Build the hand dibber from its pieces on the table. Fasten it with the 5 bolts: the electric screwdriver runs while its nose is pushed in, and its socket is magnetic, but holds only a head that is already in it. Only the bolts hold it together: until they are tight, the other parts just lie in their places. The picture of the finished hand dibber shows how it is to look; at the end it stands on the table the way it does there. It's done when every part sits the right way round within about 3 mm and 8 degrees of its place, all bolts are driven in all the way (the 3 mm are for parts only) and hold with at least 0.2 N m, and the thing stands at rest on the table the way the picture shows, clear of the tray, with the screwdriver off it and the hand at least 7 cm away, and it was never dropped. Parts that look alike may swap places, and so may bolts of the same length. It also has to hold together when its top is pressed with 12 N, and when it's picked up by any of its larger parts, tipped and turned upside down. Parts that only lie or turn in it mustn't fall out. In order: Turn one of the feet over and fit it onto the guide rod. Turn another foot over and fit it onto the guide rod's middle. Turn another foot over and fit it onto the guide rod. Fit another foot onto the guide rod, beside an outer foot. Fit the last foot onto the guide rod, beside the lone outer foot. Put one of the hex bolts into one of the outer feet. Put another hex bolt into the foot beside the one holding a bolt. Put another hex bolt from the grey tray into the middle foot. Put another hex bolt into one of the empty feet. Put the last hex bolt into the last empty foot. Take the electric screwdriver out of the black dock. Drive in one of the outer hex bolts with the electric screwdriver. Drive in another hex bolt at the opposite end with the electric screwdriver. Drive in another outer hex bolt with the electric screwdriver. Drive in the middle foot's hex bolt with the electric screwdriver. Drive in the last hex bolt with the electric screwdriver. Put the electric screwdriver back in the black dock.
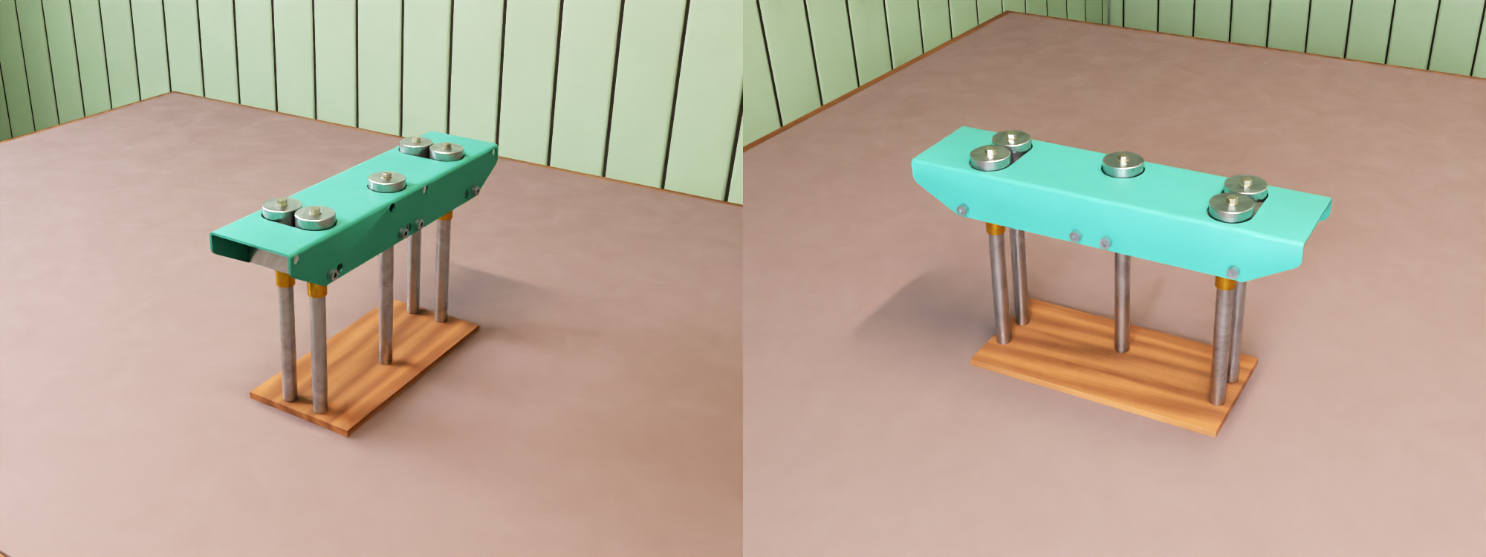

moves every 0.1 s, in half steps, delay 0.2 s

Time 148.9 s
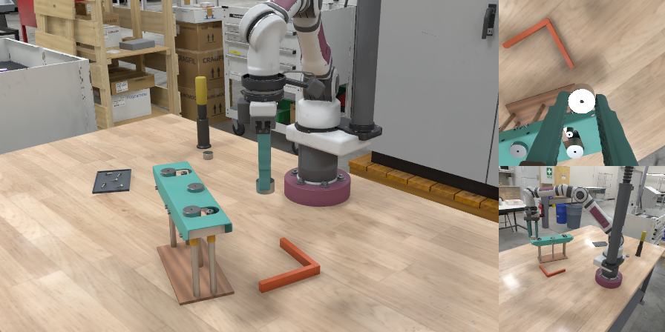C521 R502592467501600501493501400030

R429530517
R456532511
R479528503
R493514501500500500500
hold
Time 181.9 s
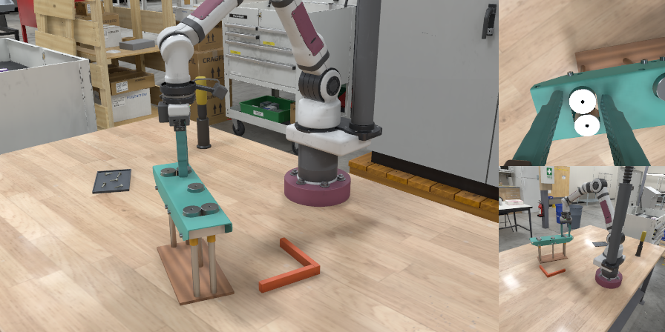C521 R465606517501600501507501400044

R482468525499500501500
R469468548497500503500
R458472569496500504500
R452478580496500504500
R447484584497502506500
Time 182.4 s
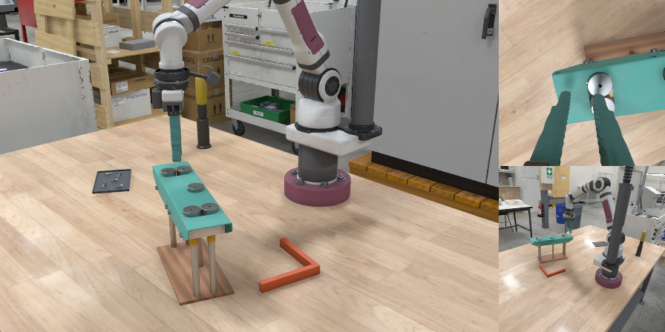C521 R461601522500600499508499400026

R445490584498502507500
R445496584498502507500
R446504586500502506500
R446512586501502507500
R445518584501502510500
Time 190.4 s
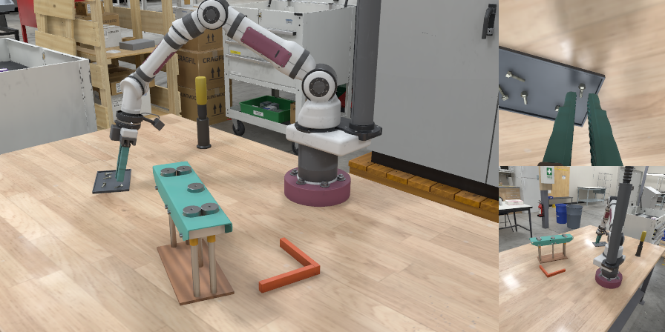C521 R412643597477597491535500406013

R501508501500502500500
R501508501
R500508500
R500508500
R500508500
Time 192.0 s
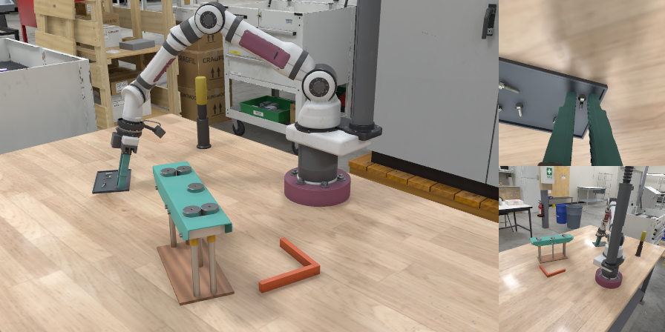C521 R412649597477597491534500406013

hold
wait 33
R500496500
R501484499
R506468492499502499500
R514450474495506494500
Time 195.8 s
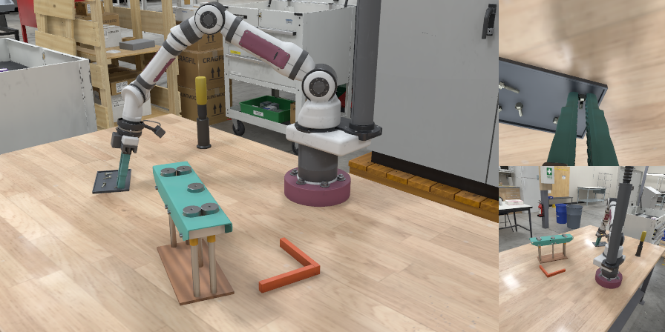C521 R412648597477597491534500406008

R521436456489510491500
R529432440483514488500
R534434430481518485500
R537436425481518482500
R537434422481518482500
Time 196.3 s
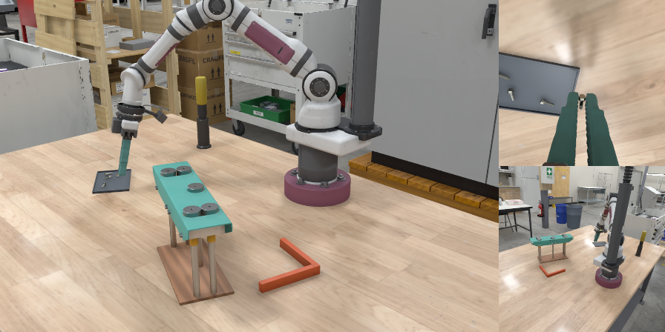C521 R416635589480597487527492404008

R540436422479516481500
R541440421479518481500
R541442418480518478500
R541444418481516477500
R541446415480516475500
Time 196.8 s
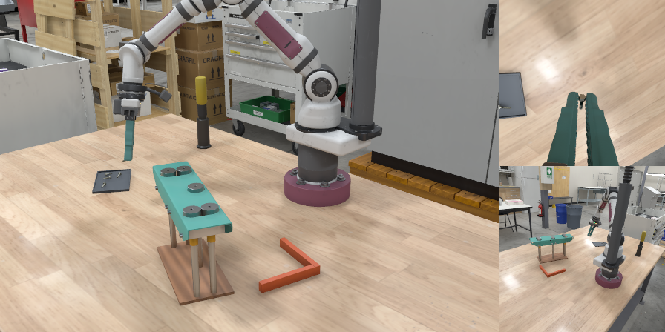C521 R426619570491596474509475404008

R541448412481516474500
R541452412483516472500
R543454414483516472500
R544458412483516470500
R543462411484514468500
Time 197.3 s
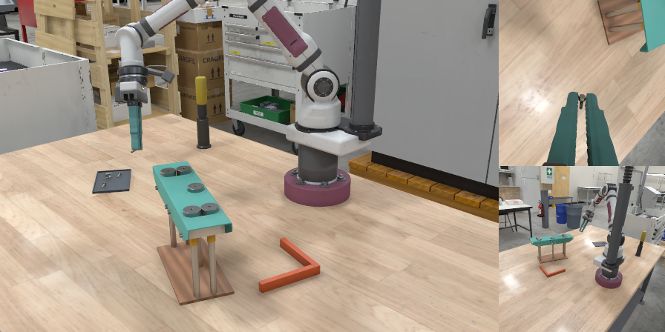C521 R436605548506592461488462409008

R542466410486514467500
R543468408486514467500
R543472408487512466500
R542476407489510464500
R542480407490510463500
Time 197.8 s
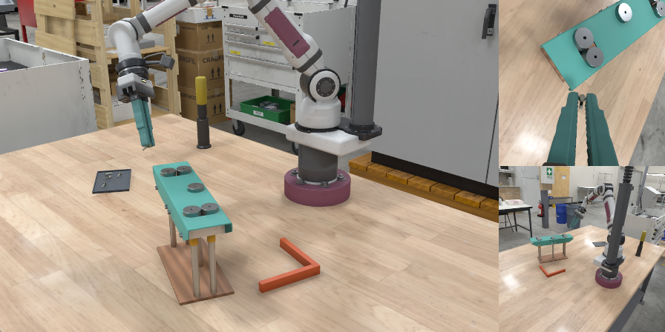C521 R447595526523583448464458417008

R543486408492510461500
R542492407492508461500
R543496405494506462500
R543500405496506460500
R542502407497504459500
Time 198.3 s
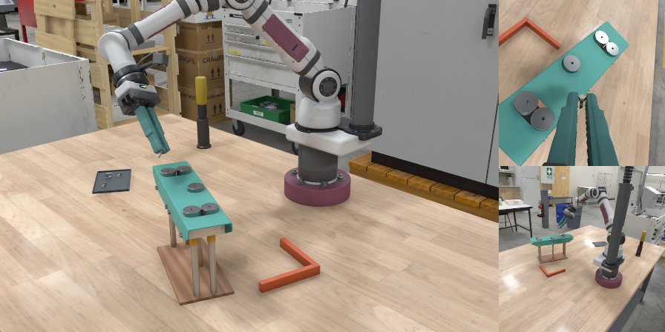C521 R458591502543568441445468423008

R542508407499502457500
R542512410500502459500
R538520415501502463500
R532526429501500469500
R520532454501500480500
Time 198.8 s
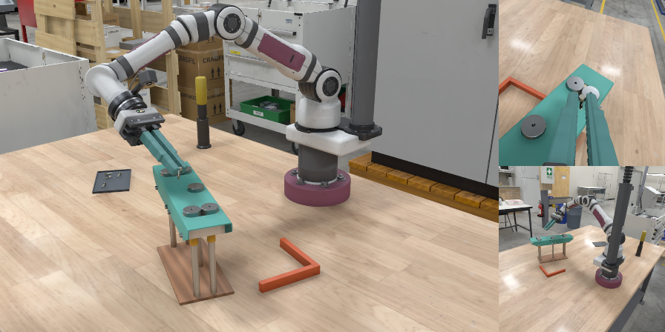C521 R469592479563549440436490424008

R509530478499502490500
R503518492
hold
hold
hold
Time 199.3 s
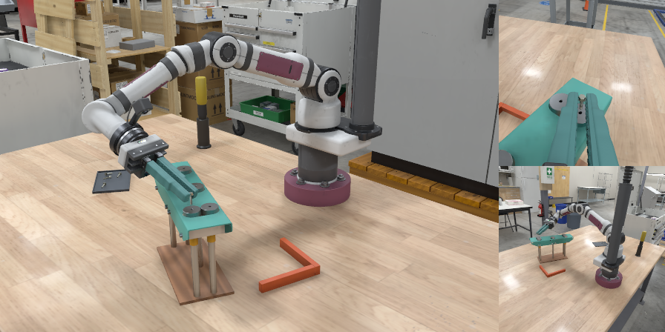C521 R473598468570539441435500424008

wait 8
R500502500
hold
R500504500
R500506500
R500506500
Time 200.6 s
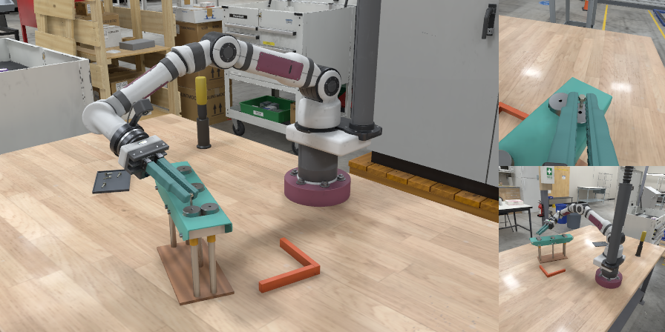C521 R473599468570539440435500424008

R500506500
R500506500
R500506500
R500506500
hold
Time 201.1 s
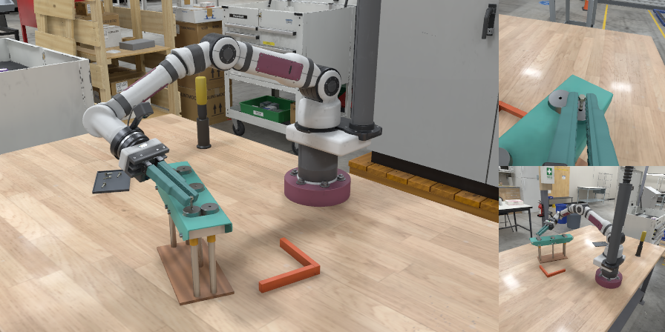C521 R473600468570539440435500424008

R500504500
R500506500
R500506500
R500504500
R500504500
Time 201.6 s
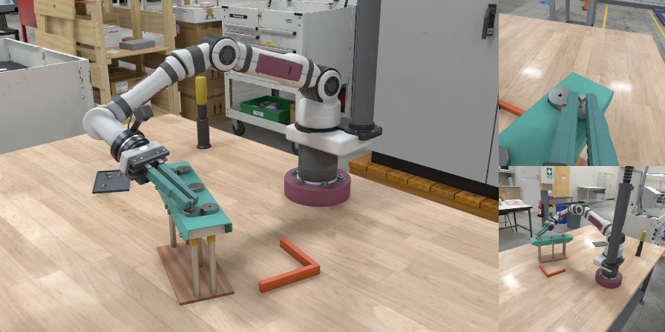C521 R473602468570539440435500424008

R500504500
R500504500
R500504500
R500506500
R500500500
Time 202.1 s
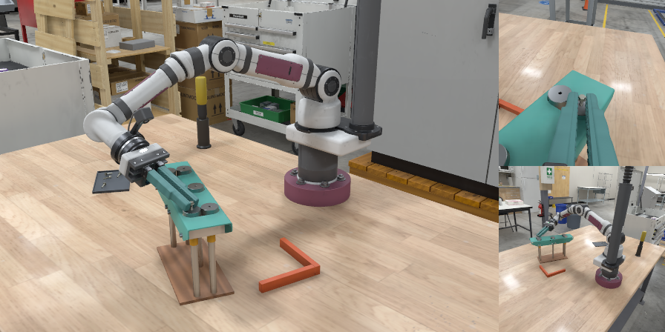C521 R473603468570539440435500424008

hold
hold
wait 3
R500500500500500500514
R500500500500500500510
hold
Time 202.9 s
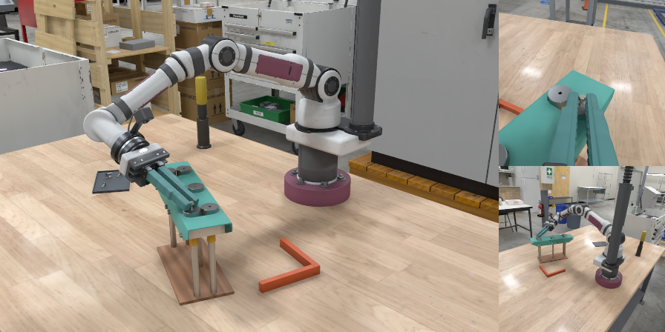C521 R473603468570539440435500424008

hold
hold
hold
hold
hold
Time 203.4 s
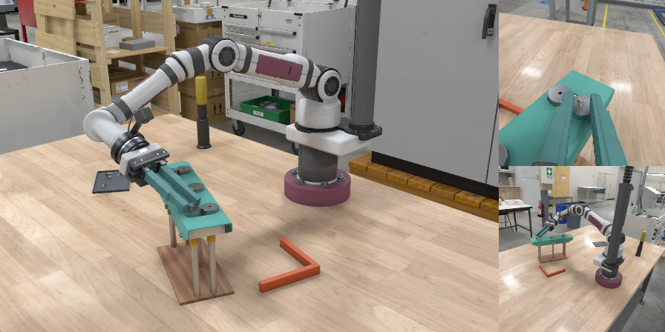C521 R473603468570539440435500424018

hold
hold
hold
hold
hold
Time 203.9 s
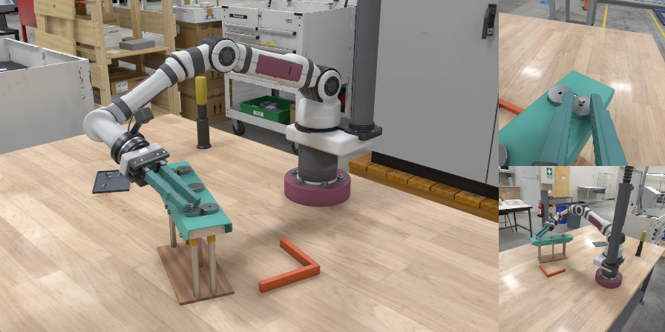C521 R473603468570539440435500424018

hold
hold
hold
hold
hold
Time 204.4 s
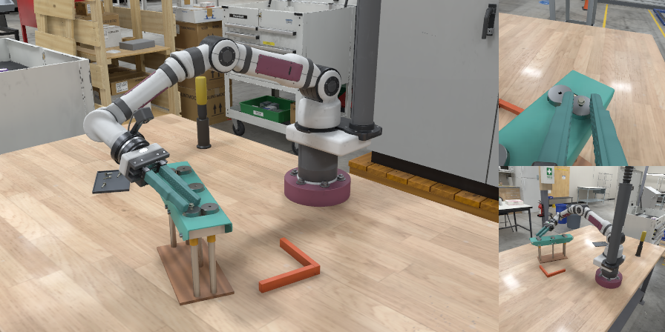C521 R473603468570539440435500424018

hold
hold
hold
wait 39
R499492501
R497478506501500501500
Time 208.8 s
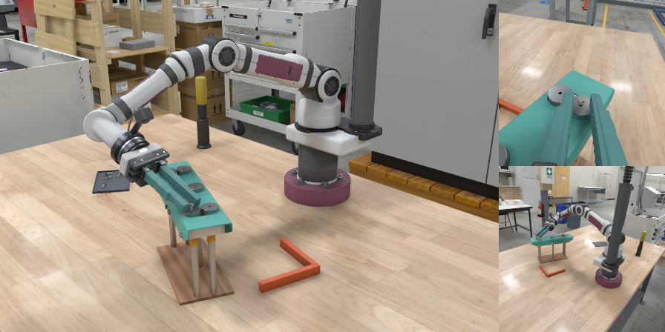C521 R473603468570539440435500424018

R489468524500500508494
R476464547498500518500
R465466568496502525500
R459470582496502531500
R454476589496500534500
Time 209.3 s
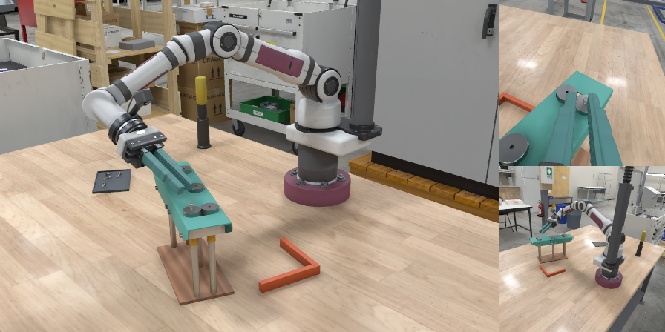C521 R470596475566545440435494424012

R453484590499498537500
R453490590500496535500
R453494593502496534500
R453498593503496535500
R453500590504494534500
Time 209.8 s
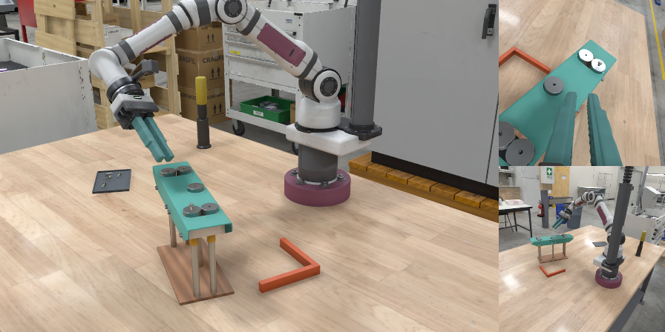C521 R458591497550560438440472425012

R453502590506494533500
R454506592506492533500
R456510593509492533500
R454514592509492533500
R454518592510492532500
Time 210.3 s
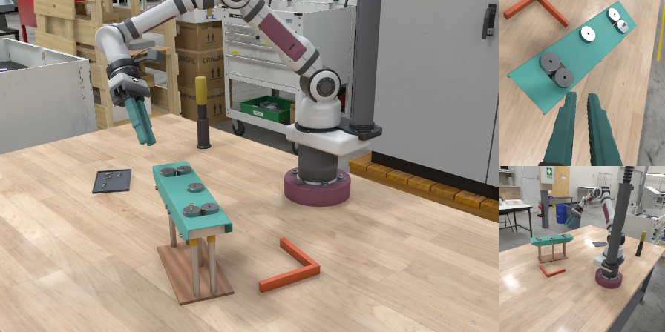C521 R446592521532574441454458422012

R454520589512490530500
R454522589513490529500
R456526590513488529500
R456530590515488527500
R456532588516488526500
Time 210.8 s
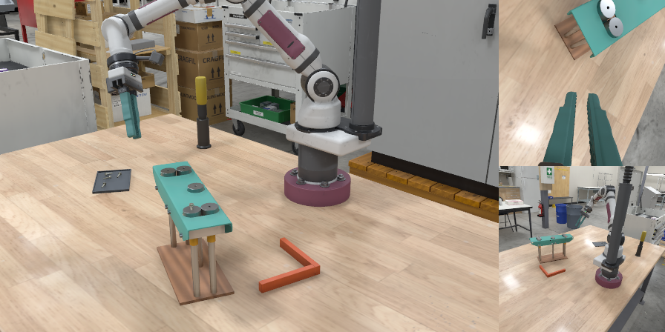C521 R435596544516585449472455415012

R456534588516488526500
R456538585515488525500
R456540585516488523500
R457542583518488522500
R457544583519486521500
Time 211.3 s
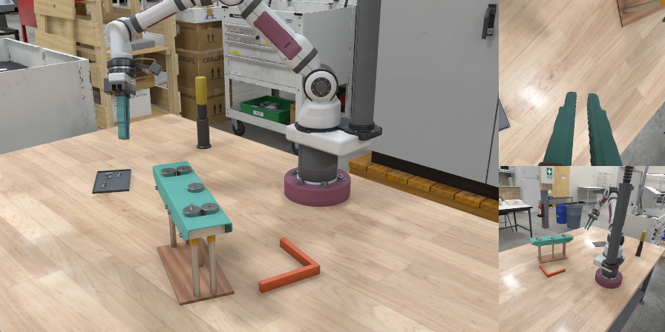C521 R424605566501592460491461408012

R457546583519486521500
R459550582521486519500
R460552581519488518500
R460554578519486518500
R460556578521486516500
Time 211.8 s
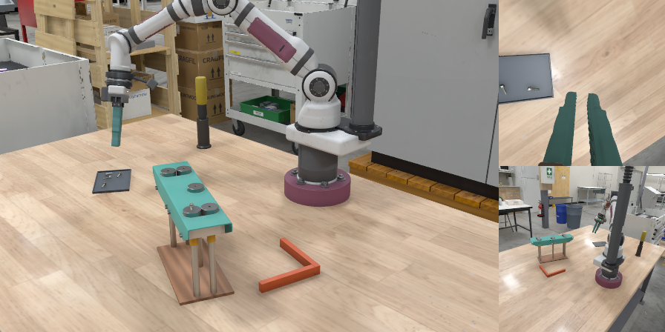C521 R414617587490596474508475404012

R460558575522486515500
R460560575521488513500
R465564568518488513500
R471566557515490510500
R480558540512492508500
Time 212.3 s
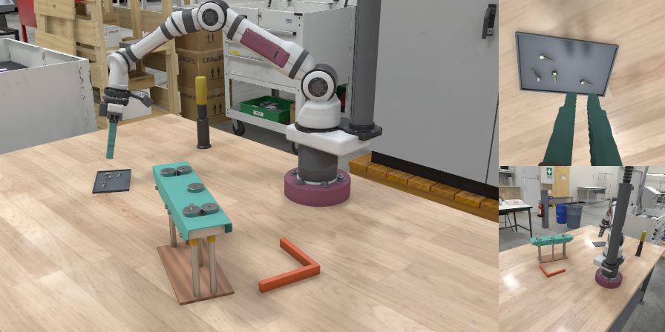C521 R404631606481597488522492403012

R491544522
R497530508
hold
R499504501501500501500
hold
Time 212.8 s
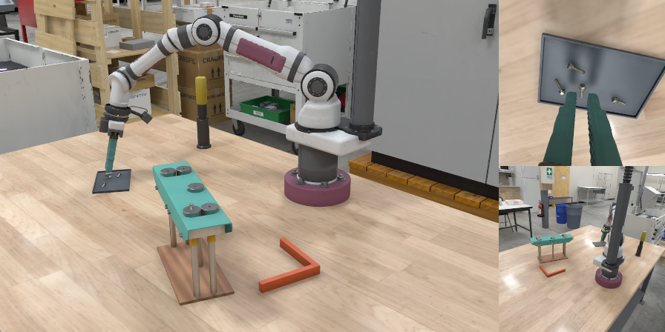C521 R401643613477597493527499404012

R500500500
hold
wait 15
R500504500
R500508500
R499510499
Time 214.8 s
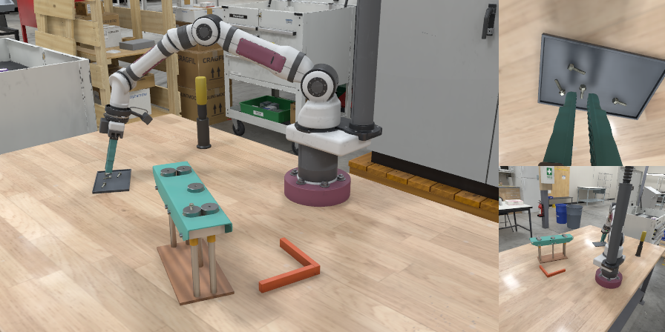C521 R401643613477597493527500404012

R499508499
R500508500
R500508500500498500500
R500510500
R500510500
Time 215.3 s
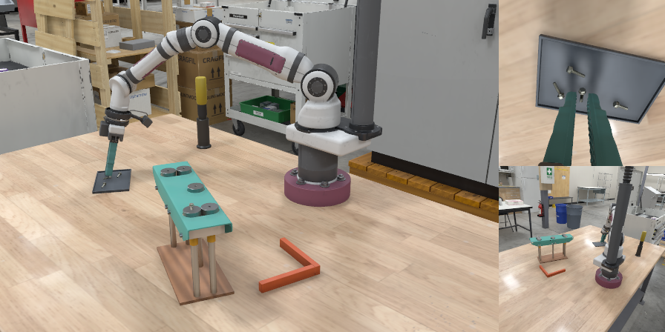C521 R401646613477597493527500404012

R500508500
R500506500
R500506500
R500506500
R500506500
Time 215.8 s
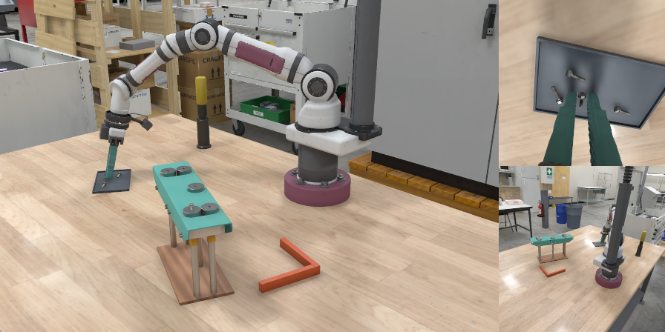C521 R401648612477597493528500404012

R500506500
R500506500
R500500500
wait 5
R500500500500500500488
hold
hold
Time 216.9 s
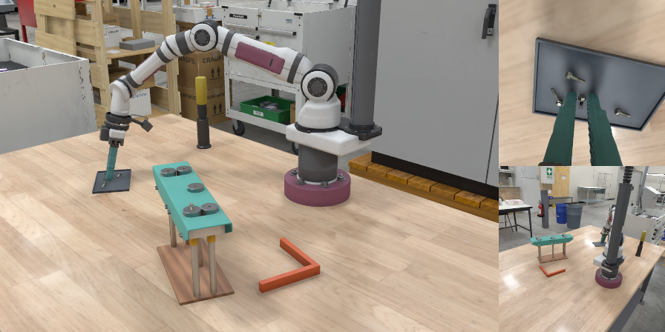C521 R400649613477597493528500404012

hold
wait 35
R500498500
R500486497
R504468493497502500500
R514450476493506498500
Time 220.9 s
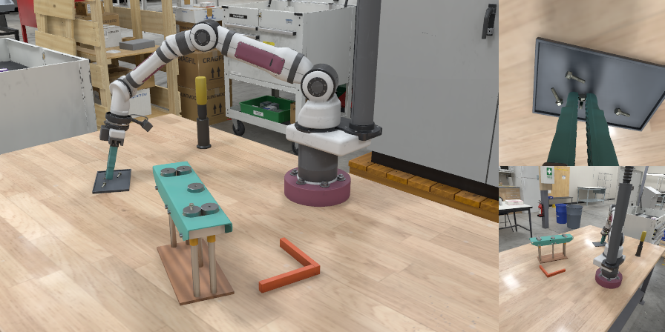C521 R401648612477597493528500404008

R524442458487510495500
R535438440482514492500
R541438432479516489500
R544440427475516488500
R544440424475516488500
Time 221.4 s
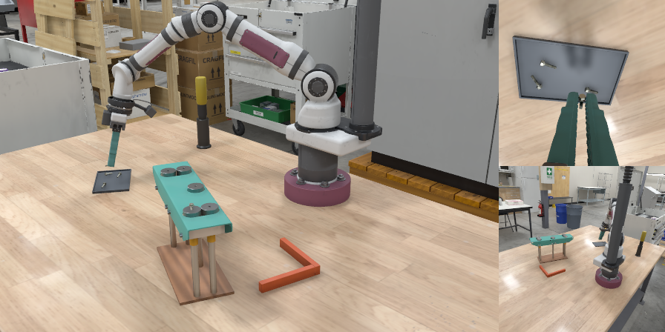C521 R406634603478597486520491402008

R545442422476516486500
R547444421477516484500
R547446418475518482500
R547446418475518482500
R547448418475518482500
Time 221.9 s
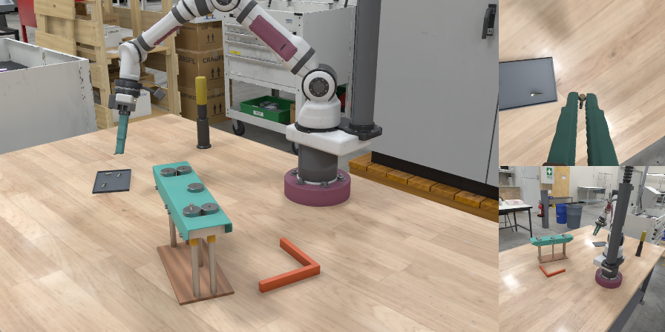C521 R416621586484595472505472404008

R547452418477516481500
R548454417478516479500
R548456417477516478500
R547458415478518477500
R548458414477518475500
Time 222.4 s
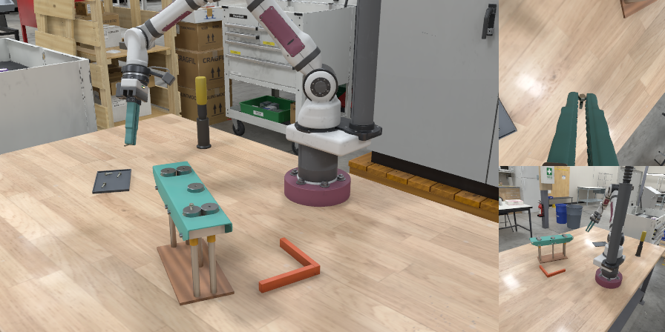C521 R429607563493589455482455413008

R550462413478516474500
R553464413478516474500
R551468411480516472500
R550470413481516471500
R548474414483516470500
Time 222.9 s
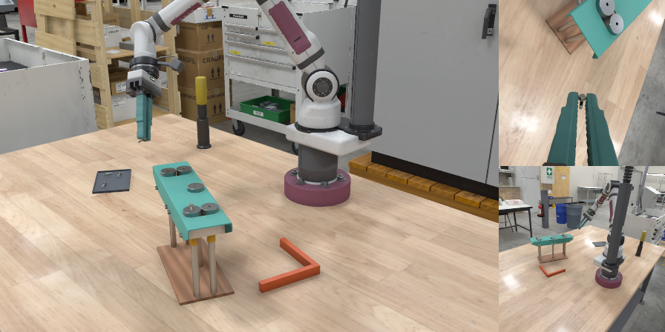C521 R442597541502580441458447426008

R549476411481516468500
R549480411483514467500
R549484411483514467500
R549488411484514465500
R549492411484514465500
